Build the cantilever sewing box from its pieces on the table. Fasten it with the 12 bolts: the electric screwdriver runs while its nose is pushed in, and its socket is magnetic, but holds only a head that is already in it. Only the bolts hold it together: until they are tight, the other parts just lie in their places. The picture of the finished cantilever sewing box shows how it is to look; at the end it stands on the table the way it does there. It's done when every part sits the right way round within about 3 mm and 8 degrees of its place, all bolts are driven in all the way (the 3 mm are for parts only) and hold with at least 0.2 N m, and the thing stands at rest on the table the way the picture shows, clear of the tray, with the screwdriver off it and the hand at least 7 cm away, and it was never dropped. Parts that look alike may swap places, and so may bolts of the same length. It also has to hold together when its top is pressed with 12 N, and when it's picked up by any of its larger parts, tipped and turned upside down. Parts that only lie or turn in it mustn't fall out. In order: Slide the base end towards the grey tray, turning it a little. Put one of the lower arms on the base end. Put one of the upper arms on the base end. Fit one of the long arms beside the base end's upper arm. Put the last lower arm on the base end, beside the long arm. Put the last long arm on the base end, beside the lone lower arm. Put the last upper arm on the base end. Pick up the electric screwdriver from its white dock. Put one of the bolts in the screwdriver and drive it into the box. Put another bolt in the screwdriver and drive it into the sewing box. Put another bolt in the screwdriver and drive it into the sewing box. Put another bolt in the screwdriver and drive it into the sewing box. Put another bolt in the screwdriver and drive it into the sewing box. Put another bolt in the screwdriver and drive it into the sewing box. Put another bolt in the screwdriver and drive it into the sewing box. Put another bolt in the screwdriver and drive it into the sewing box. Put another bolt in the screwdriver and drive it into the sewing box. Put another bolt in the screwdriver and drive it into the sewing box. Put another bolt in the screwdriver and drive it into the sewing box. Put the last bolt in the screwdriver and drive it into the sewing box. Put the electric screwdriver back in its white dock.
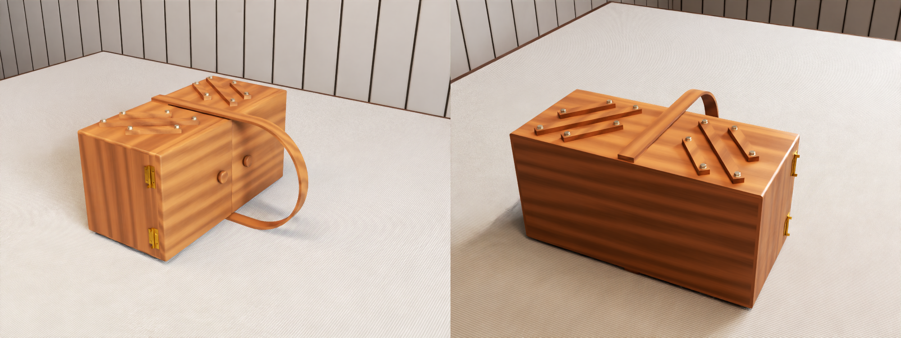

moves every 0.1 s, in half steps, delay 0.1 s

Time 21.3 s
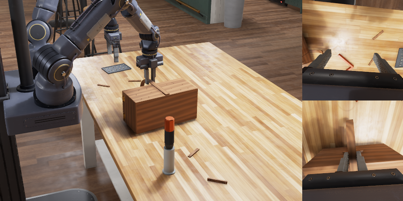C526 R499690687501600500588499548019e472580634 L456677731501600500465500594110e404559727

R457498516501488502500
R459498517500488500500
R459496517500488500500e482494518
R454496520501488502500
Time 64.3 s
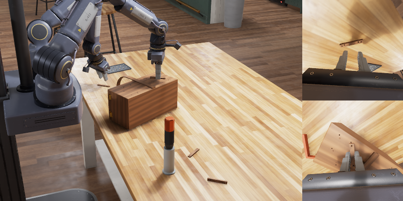C526 R510684686501600500487500401010e454580653 L439717762515590540425484564026e440587732

R499508498 L508506494486562530500
R499504498 L509510491484562526500
R500502500 L509510491484562522500
R497504499 L509508491483562520500
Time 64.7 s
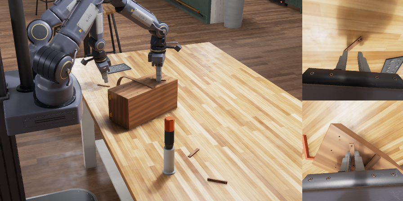C526 R510686686501600500487500401010e455581654 L442719761510597524468481593026e438585733

R496504497 L509506491482564518500
R498504496 L507508492482564516500
L506508495481560512500
R499504498 L506512495484548508500
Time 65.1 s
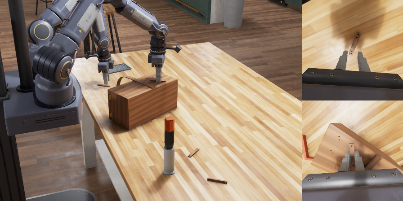C526 R510687686501600500487500401010e455581654 L444721759503600507518492598026e431586743

R499504498 L504518495491528505500
R501504497 L503522496496510502500
R500504496 L501518497500502500500
R498506496 L499510498
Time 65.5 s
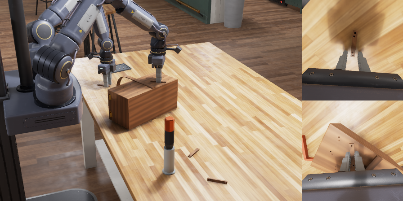C526 R511688686501600500487500401010e456582654 L445726759501600500536499593026e427590751

L499504498
L499500498500500500474
hold
hold
hold
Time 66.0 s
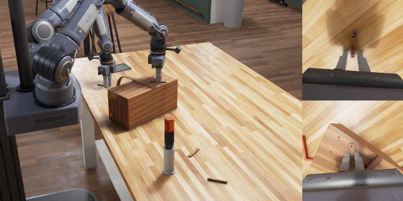C526 R511688686501600500487500401010e456582654 L445727759501600501536499593026e428592752

hold
hold
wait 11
R498504496501498502515
R497502499501498502507
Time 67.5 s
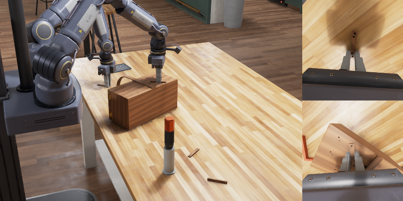C526 R511688686501600500487500401010e456582654 L445727759501600501536499593011e428592752

R497498499
hold
hold
hold
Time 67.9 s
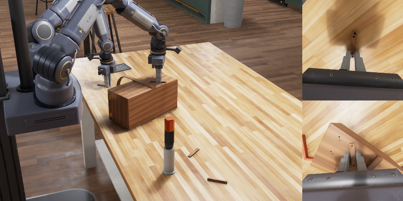C526 R510688686501600500488500401017e456582654 L445727759501600501536499593011e428592752

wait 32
R498498496500500500507
R498490496 L501488497
R499476498503500501500 L500472496497498499500
R491464500518496504500 L509454482486492494500
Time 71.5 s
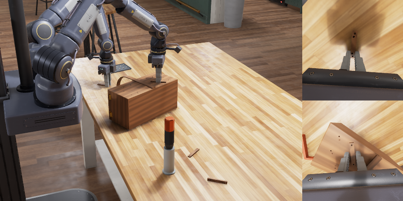C526 R510687686500600500488500401017e456582654 L445725759501600500536499593011e428591751

R480460504541488513500 L522438464468484490500
R471462506556482516500 L535426446455480488500
R467464506563480517500e555472381 L548420432448476487500
R460464505567482516500 L550418424444476489500
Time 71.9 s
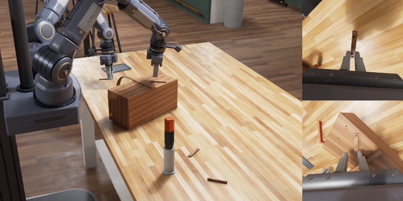C526 R506679687490594531496531405024e461573637 L450711750510597476525521595011e411586758

R457464504569482516500 L553418420441478491500
R454464504569482511500 L553418420442478492500
R453464505573486509500 L554420422443480494500
R453466505574488508500 L554420422441482495500
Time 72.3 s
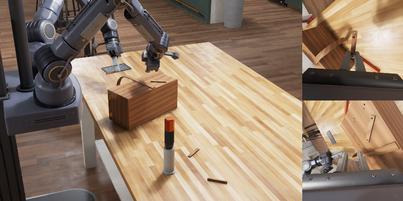C526 R496672689475566571502573432024e474574611 L462694733522578441511558581011e400587764

R454468504573490507500e559578419 L557420423440482498500
R456468507571492506500 L554422426439484500500
R459468508571494506500 L551420426436488502500
R464476510554498503500 L547426430437490501500
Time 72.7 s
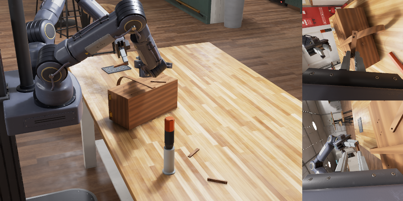C526 R487665690467520592502598479024e486589592 L474677717531545417504587549011e399595768

R469484514530500502500 L543430436437492504500
R479492511512498501500 L530446455446494504500
R489498506 L519464472458496502500
L509482486476498501500
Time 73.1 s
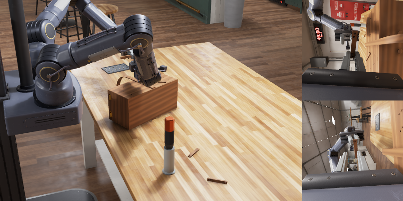C526 R481662693466500594501600500024e492601588 L482664705535508407500600508011e403608773

hold
hold
hold
hold
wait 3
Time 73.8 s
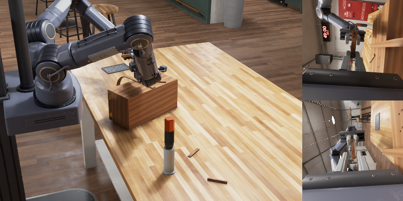C526 R481662693466500594501600500024e492602588 L483663704536501407499600501011e404613774

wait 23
R495498503
R490498515500502500500
R486500525
R485502533500502500500
R489500531
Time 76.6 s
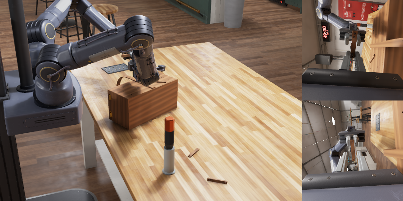C526 R480662696466500594500600500024e493603590 L483663704536501407499600501011e404613774

R490500523
R491498518
R491498514
R495498507
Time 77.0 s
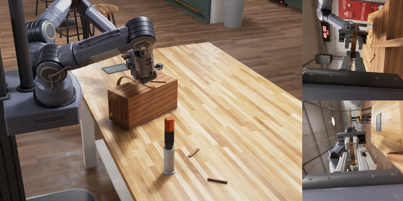C526 R478663702467500594500600500024e494604594 L483663704536501407499600501011e404613774

hold
hold
R497498499500500500476
hold
hold
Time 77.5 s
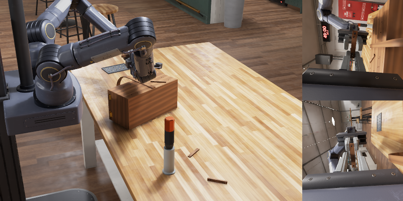C526 R477662703467500594500600500024e494605594 L483663704536501407499600501011e404613774

R498500496
hold
hold
hold
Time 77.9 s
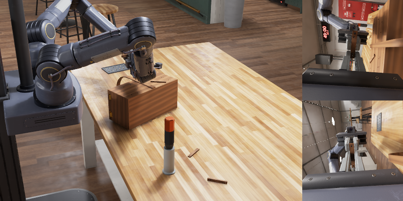C526 R477662703467500594500600500010e494605595 L483663704536501407499600501011e404613774

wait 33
L497498499500500500515
hold
hold
L500498500
R499498498
hold
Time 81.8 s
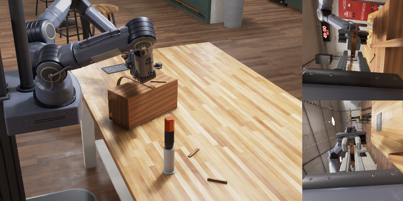C526 R477663703467500594500600500010e494605594 L483663705536501407499600501026e404613774

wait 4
L497498499
L493498508
L490500519
L486508530508500503500
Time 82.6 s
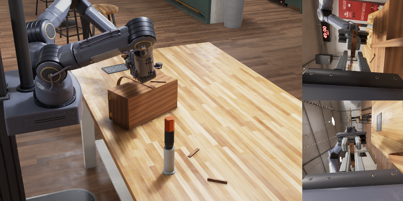C526 R477662703467500594500600500010e494605594 L483663705536501407499600501026e403612774

L486520537516500505500
L489536531522500507500
L493550522527500508500
L497544511525502509500
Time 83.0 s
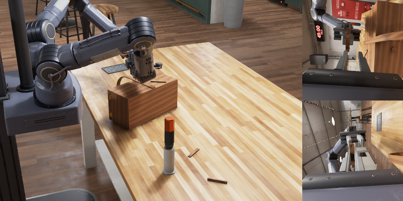C526 R477662703467500594500600500010e494605594 L480667713536512407496599511026e401609774

L497528506519500506500
L497514504511500503500
hold
hold
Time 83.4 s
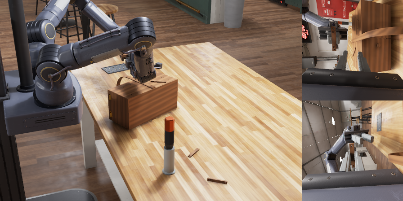C526 R477662703467500594500600500010e494605594 L480675715534526410491596525026e403605772

hold
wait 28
L499498498503500501500
R498502496495500491500 L494500501511500503500
R498504492489500479500 L488504504523500508500
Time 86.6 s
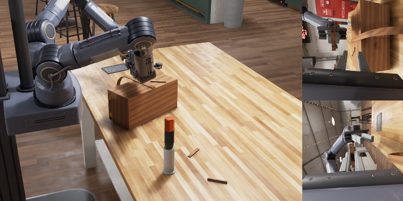C526 R477663703467501594501600499010e494605594 L480675715534528410490596527026e403605772

R495510487478496462500 L476508510541500514500
R494516480469492449500 L465508519557500522500
R492518472466488443500 L453506527565500525500
R495520469465484442500 L446506535568500525500
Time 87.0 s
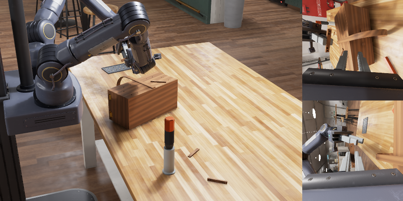C526 R477666700468528590532593482010e488592595 L474676719528561426479579557026e402588764

R496522466463480443500 L445504538569500524500
R497522463463476447500 L447502537568502525500
R497522463462472450500 L449500536568500525500
R497522461459468452500 L452498534565500525500
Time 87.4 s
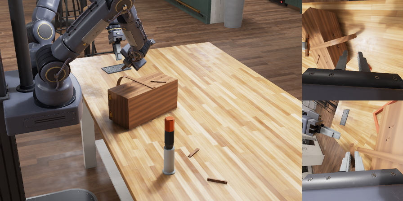C526 R476671692474564572571564469010e476575601 L462677727513593467468536588026e400568745

R496520459458466454500 L466498525550500519500
R496518459457462457500 L480498517536500513500
R496518459456460460500e426468578 L489498508520500508500
R498518458454458463500
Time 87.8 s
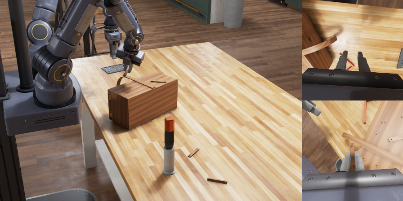C526 R476675684485589543594527479010e460564614 L456677732502600499465502594026e402561732

R498518458453456471500 L497500499
R498516458455458474500
R497516465467472484500
R495516473480484492500
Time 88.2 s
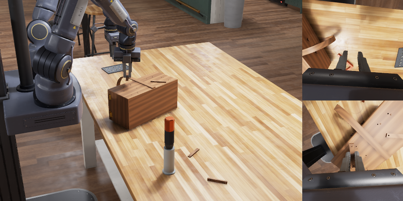C526 R476678676498600509600502505010e446560629 L456677732501600500465500594026e403560731

R496512484491492496500
hold
R498500496
hold
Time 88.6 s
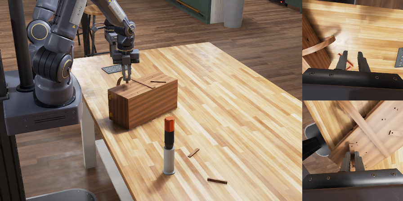C526 R475681673500600502600499510010e444561633 L456677732501600500465500594026e403560731

hold
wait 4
R495500494
R490506481
R486510469
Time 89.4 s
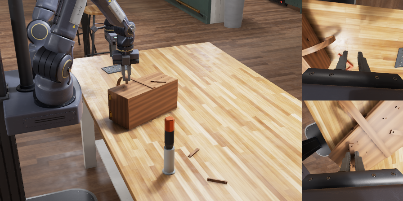C526 R475681672500600502600500510010e444561633 L456677732501600500465500594026e403560731

R485512467
R486514473
R493516486
R498514496
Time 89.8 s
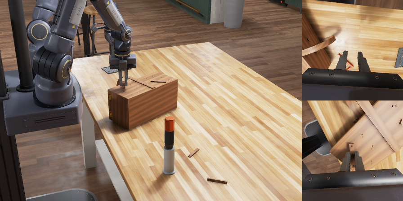C526 R472684666500600503600500510010e444560631 L456677732501600500465500594026e403560731

R499510498499500503500
R499506498
R499504498
R499504498
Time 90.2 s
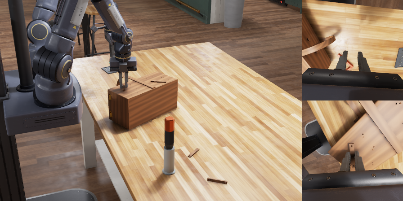C526 R472686666499600502600501510010e446562632 L456677732501600500465500594026e403560731

hold
R499502498
R497504499
R497504499
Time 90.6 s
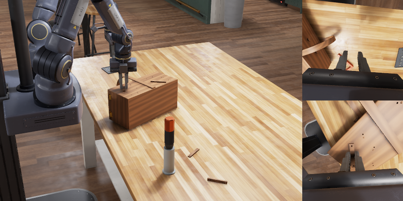C526 R472687666499600502600501510010e446562633 L456677732501600500465500594026e403560731

R499504498
R499506498
R500506500
R500510500
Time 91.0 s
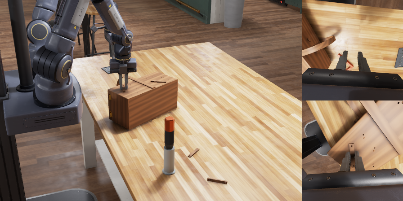C526 R472688666499600503600501510010e447562633 L456677732501600500465500594026e403560731

hold
hold
hold
hold
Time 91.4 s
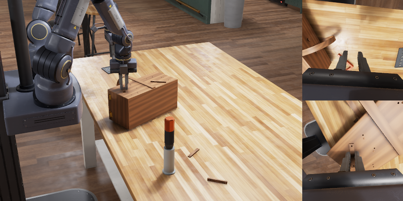C526 R472689666499600502600501510010e447563634 L456677732501600500465500594026e403560731

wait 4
R496504497500500500515
R497502499500500500507
R497500499
hold
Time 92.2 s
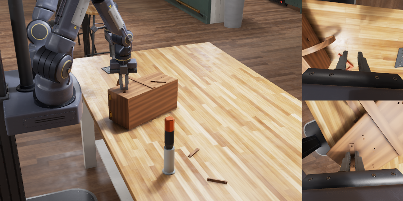C526 R472689666499600502600500510010e447563634 L456677732501600500465500594026e403560731

hold
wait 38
R499498498
R499486498
R499470498
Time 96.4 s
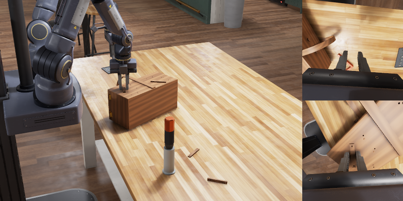C526 R472689667499600502600501510017e447563634 L456677732501600500465500594026e403560731

R499448498
R501430497e465472460
R499420498
R497422499
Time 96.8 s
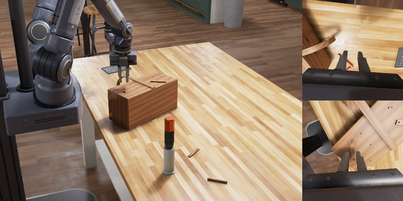C526 R473678667499600502600500510017e441558627 L456677732501600500465500594026e403560731

R499438498
R499458498
R499480498500500500500
hold
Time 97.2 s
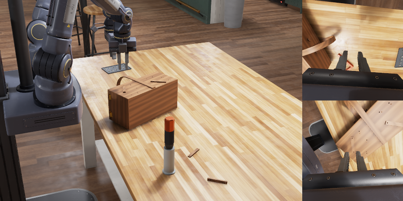C526 R472664666499600502600501509017e436554619 L456677732501600500465500594026e403560731

hold
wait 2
B500497500
B500490500
B500482500
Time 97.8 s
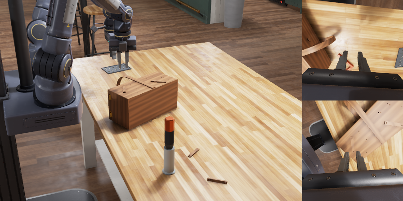C526 R473664666499600502600501510017e436554618 L456677732501600500465500594026e403560731

B500475500
B500467501
B500460501
B500454501
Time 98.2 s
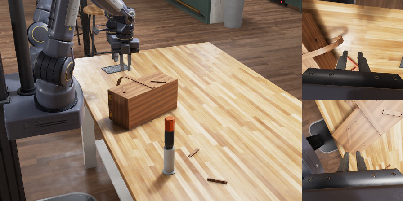C526 R476664656499600502600501510017e440554608 L460677722501600500465500594026e406560721

B500449500
B500443500
B500437501
B501436501
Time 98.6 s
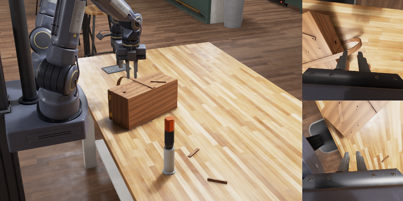C526 R484664635499600502600500510017e448554587 L467677701501600500465501594026e414560699

B501432501
B500431501
B500430501
B500429501
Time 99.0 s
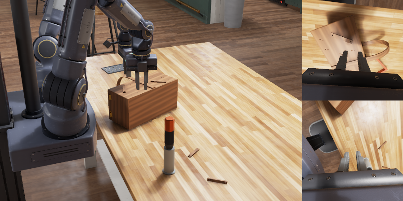C526 R495664608499600502599501510017e458554559 L478677673501600500465500594026e424560672

B500430501
B500434501
B500436501
B500440500
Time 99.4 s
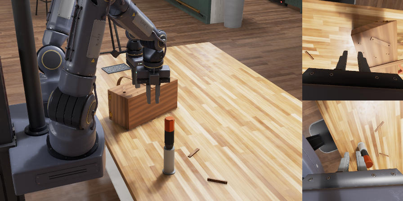C526 R505664579499600502599501510017e469554531 L488677645501600500464500593026e435560644

B500447500
B500449501
B500456501
B501464500
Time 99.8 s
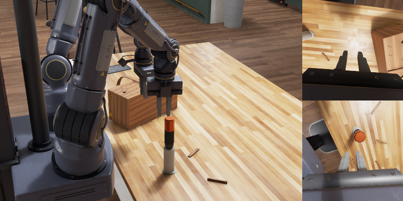C526 R514664556499600502599501511017e478554508 L497677621501600500464500593026e443560620

B501470500
B500478500
B500485500
B500494500
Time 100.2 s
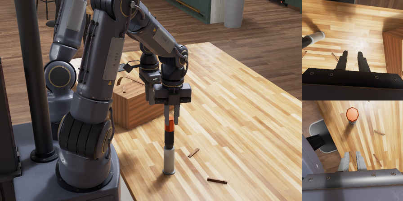C526 R519664543499600502599501511017e483554495 L502677609501600500464500593026e448560607

hold
hold
hold
hold
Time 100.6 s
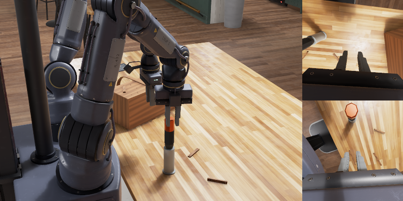C526 R519664542499600502599501511017e484554494 L502677608501600500464500593026e449560606

hold
hold
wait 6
R499500498500502500509
R503504494503508496500
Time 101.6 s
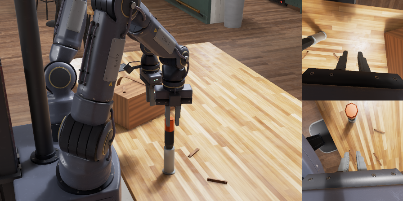C526 R519664542499600502599501511017e484554494 L502677608501600500464500593026e449560606

R511510487505518493500
R527526474510528488500
R544542463512536485500
R556552452515542485500
